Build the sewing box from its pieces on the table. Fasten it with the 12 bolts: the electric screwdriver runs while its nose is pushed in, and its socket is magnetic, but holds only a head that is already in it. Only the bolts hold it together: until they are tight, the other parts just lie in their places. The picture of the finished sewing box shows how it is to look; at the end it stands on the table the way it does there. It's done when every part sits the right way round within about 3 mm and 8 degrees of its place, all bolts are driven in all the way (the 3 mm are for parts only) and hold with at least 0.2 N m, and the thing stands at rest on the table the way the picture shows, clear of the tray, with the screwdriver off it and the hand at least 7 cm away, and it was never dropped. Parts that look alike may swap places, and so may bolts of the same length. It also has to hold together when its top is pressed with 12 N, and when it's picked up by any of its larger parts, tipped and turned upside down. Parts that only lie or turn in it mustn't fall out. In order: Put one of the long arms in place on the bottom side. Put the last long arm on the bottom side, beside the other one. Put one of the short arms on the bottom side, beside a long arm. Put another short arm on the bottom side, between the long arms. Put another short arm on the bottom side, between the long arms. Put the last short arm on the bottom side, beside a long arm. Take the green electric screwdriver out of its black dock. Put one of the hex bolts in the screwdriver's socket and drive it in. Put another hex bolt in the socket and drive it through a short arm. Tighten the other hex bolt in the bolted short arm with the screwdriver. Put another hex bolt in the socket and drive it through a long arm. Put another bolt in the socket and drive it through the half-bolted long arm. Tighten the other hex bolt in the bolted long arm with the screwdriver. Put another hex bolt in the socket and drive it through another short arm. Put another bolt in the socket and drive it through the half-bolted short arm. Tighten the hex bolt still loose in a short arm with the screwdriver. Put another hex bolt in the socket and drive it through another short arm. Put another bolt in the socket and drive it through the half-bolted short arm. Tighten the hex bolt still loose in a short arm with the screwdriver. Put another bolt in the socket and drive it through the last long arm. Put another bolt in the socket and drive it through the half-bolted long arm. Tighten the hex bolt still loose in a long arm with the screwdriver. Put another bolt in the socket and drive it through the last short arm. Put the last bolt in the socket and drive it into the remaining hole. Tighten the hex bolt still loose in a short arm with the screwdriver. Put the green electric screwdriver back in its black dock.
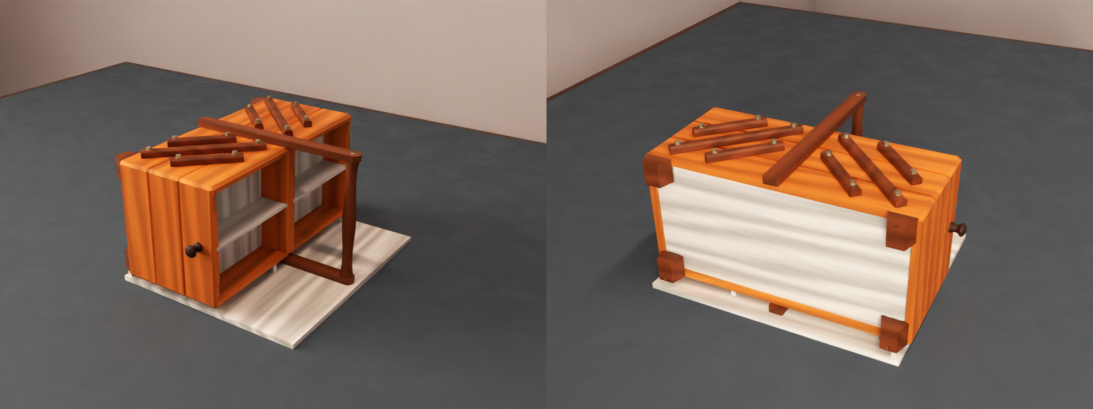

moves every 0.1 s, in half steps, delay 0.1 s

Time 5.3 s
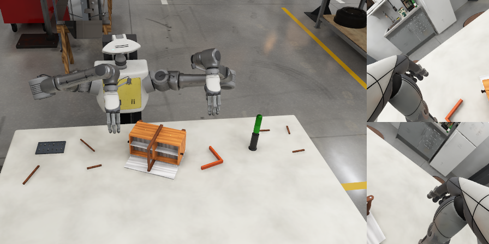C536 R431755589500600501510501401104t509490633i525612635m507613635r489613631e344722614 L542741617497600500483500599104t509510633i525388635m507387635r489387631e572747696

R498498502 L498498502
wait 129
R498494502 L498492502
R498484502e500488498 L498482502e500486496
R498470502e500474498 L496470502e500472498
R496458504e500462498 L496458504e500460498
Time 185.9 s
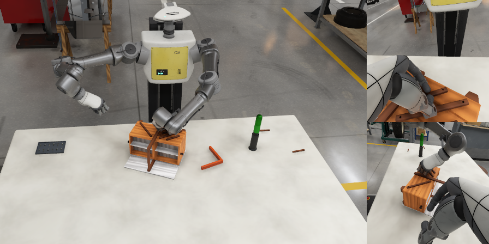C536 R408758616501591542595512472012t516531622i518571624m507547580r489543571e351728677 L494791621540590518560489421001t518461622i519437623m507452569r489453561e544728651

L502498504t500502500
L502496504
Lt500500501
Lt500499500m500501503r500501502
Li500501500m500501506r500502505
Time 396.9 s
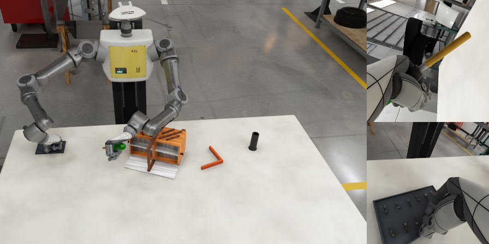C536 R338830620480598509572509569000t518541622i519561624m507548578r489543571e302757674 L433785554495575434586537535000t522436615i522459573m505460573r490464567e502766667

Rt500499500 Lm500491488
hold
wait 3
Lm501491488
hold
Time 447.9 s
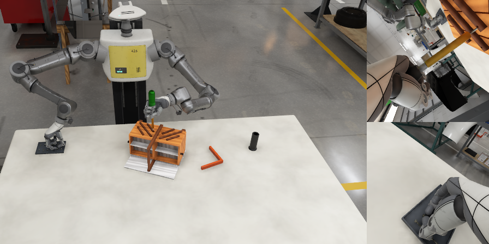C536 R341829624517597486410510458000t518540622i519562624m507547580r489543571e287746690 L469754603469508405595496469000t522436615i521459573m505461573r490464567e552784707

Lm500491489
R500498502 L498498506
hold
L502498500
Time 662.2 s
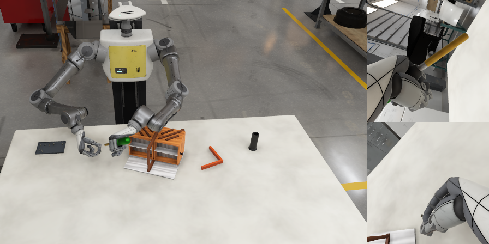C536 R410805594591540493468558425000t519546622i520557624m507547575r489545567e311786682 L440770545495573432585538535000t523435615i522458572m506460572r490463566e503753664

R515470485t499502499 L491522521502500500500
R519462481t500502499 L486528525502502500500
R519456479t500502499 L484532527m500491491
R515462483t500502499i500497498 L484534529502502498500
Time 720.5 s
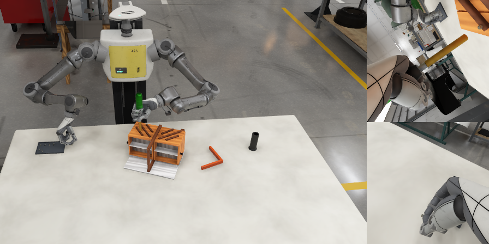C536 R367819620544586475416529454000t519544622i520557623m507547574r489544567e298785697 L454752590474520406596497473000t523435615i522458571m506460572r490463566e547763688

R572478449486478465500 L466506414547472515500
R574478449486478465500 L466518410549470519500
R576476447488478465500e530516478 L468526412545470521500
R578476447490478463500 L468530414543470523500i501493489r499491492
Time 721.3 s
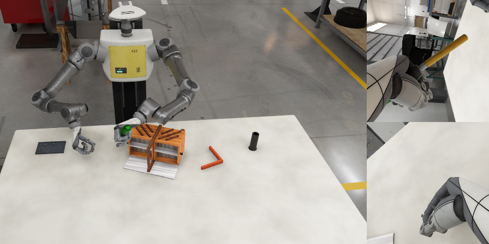C536 R403809597586549488458556428000t519545622i520557623m507547574r489544567e312792687 L442768552493571430592531523000t523435615i522458571m506460572r490463565e509750664

R529488486499494486500 L490510473511488509500
R514490495498496494500 L496500494504494504500
hold
hold
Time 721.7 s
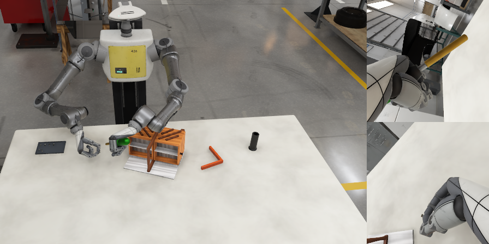C536 R409806593591541492468558425000t519545622i520557623m507547574r489544567e315793685 L440771546493577436587536533000t523435615i522458571m506460572r489463565e503749663

R502500502500502500500
hold
Lr499490492
hold
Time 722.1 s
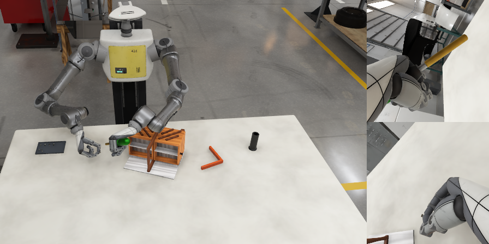C536 R409806593591541492467558426000t519545622i520557623m507547574r489544567e315793685 L439771546493576436587536533000t523435615i522458571m506460572r490463565e503749663

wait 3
Lr500490492
hold
Li500493489
hold
hold
Lm500491491
hold
Lr499491492
hold
hold
Li501493489
Lm500490492
R502494502 L500498506r498490492
R504490498 L497504510
R510480495 L493514516
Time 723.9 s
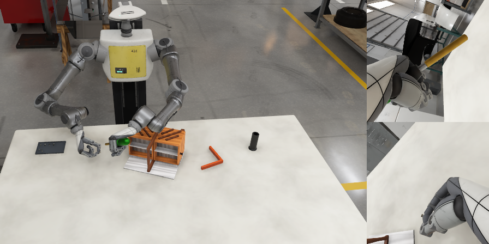C536 R410805593591541492467558426000t519545622i520557623m507547574r489544567e315793684 L439772547493576436587536533000t523435615i522458571m506460572r489463565e503750663

R515472489 L489524519
R515468485 L484530523
R515466485 L484532525
R515464487 L484532527r499490492
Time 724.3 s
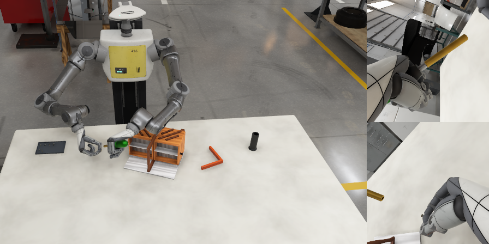C536 R413799589591541492467558426000t519545622i520557623m507547574r489544567e318790679 L435780551493576436587536533000t523435615i522458571m506460572r489463565e505753664

R515466487 L486532527
R513472491e510482477 L491522521
R508484495 L495512514
R502490498 L497502510
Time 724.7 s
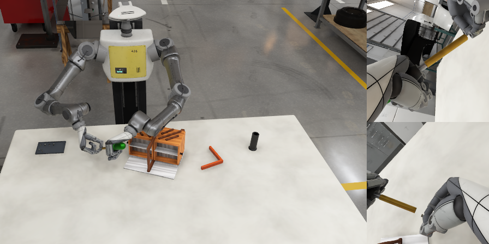C536 R415794587591541492467558426000t519545622i520557623m507547574r489544567e319787675 L433785554493576436587536533000t523435615i522458571m506460572r490463565e506757665

hold
hold
hold
hold
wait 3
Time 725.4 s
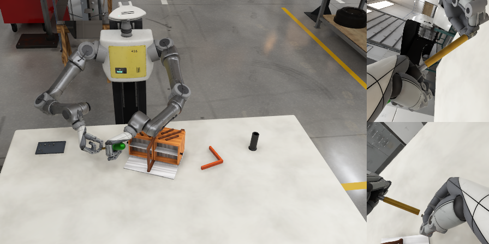C536 R415794587591541492467558426000t519545622i520557623m507547574r489544567e319787675 L433785554493576436587536533000t523435615i522458571m506460572r490463565e507757665

hold
Lr500490493
hold
hold
hold
Lr499490492
hold
hold
hold
Lr498490492
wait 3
R502498502500498500500
R498496500504496496500
R496496498509494493500
R498494500509494491500
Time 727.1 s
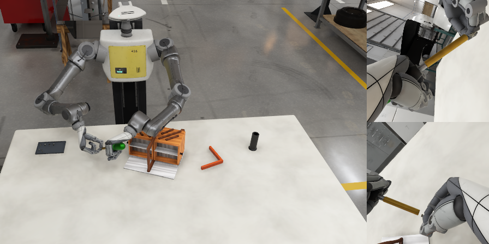C536 R414794587592539494470561426000t519545622i520557623m507547574r489544567e319785675 L433785554493576436587536533000t523435615i522458571m506460572r490463565e507757665

R500494500507494490500 Lm500490493
R502496502504496494500
hold
Li500493489
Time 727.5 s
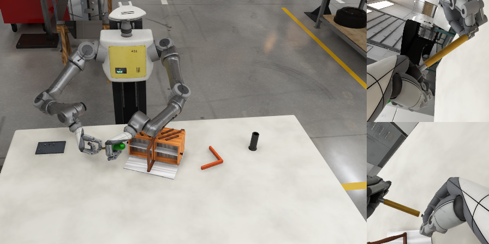C536 R415793587594534499476565428000t519545622i520557623m507547574r489544567e319785675 L433785554493576436587536533000t523435615i522458571m506459572r489462565e507757665

Lr499490492
hold
hold
Lm500490492
hold
Li501493489
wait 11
Lr500490492
R502496502
R502494500498502504500
R504494500496504504500
R506496500 Lm499491491
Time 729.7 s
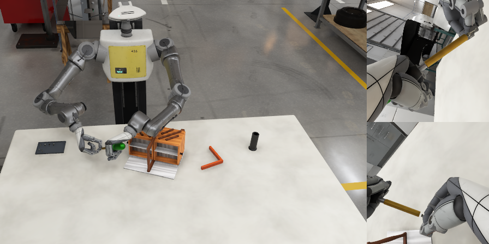C536 R415793586593536498474564428000t519545622i520557623m507547574r489544567e319785674 L433785554493576436587536533000t523435615i522458571m506460572r490462565e507757665

R506496500 Lr499490492
hold
hold
R502496502 Lm500490492
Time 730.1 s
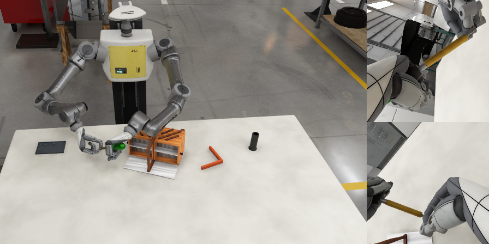C536 R415793586593536497474564428000t519545622i520557623m507547574r489544567e320785674 L433785554493576436587536533000t523435615i522458571m505460572r490462565e507757665

R502496502498504504500 Lr498490492
R502496504491508509500
R502496504496504504500
R500498502509492493500
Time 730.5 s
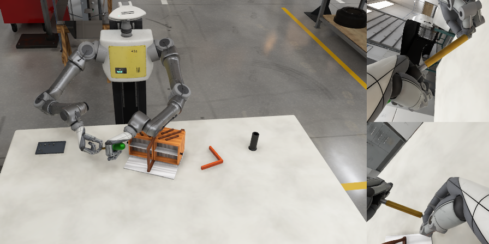C536 R415792586592539493469561427000t519545622i520557623m507547574r489544567e320785674 L433785554493576436587536533000t523435615i522458571m505460572r489462565e507757665

R500498500513486487500
R502496500509488489500
Lm501490492
R504496506498502504500
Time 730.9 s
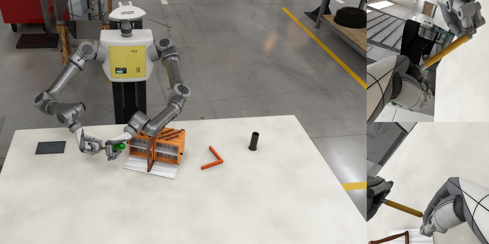C536 R416792586595532503480568429000t519545622i520557623m507547574r489544567e319784673 L433785554493577436587536533000t523435615i522458571m506460572r489462565e507757665

R504496506493506508500
R504498506494508506500
R504500502
R502500500498502502500 Lm500490492
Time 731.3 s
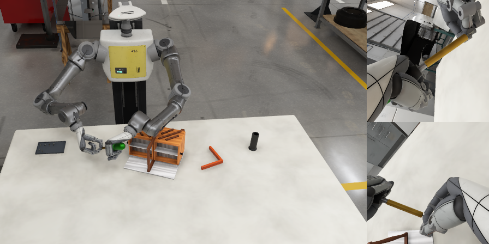C536 R416792586594535498474564428000t519545622i520557623m507547574r489544567e320785674 L433785554493577436587536533000t523435615i522458571m506460572r489462565e507757665

R500498500
R500498500 Lr499490492
R500496500
hold
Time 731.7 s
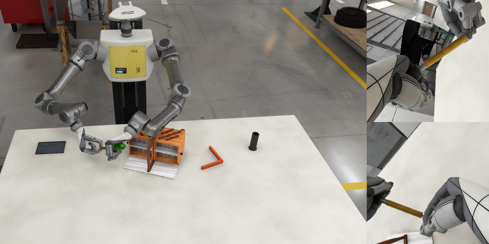C536 R416793586593536497474564428000t519545622i520556623m507547574r489544567e320785674 L433785554493576436587536533000t523435615i522458571m506460572r489462565e507757665

R498496502498502502500
R500494504496506506500
R501494508491510509500
R503494508489512511500
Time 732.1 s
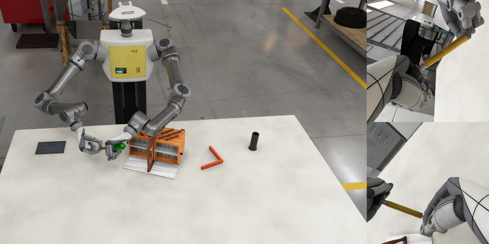C536 R415792585592539492468560427000t519544622i520557623m507547574r489544567e320785674 L433785554493577436587536533000t523435615i522458571m506460572r490462565e507757665

Re504500496
R504498500502496498500 Lr500490492
R502500498511486489500
R500502498517482481500
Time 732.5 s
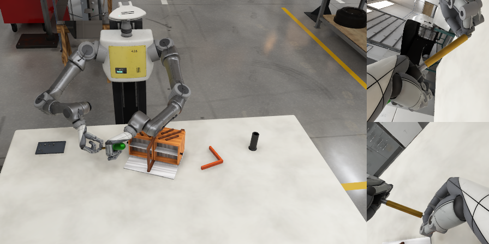C536 R415792585591540492467560427000t519544622i520557623m507547574r489544567e319784673 L433785554493577436587536533000t523435615i522458571m506460572r490462565e507757665

R500500500517482481500 Lm499490492
R502498500513484487500
R502496500504494494500 Lr499490492
R502496504496504504500
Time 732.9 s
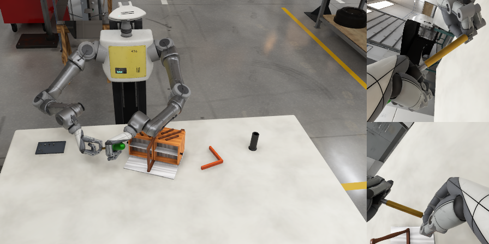C536 R416792586596529506483570431000t519544622i520557623m507547574r489544567e319782672 L433785554493577436587536533000t523435615i522458571m505460572r490462565e507757665

R499498508491510509500
R499498510489510511500
R497500508491508507500 Lm500490492r498490492
R497504508 L502496504
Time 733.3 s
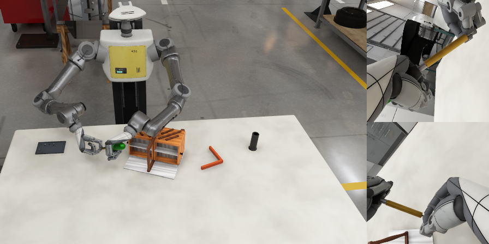C536 R415793586594535499475564428000t519544622i520557623m507547574r489544567e318784674 L433785554493576436587536533000t523435615i522458571m505460572r490462565e507757665

hold
R500500506
hold
hold
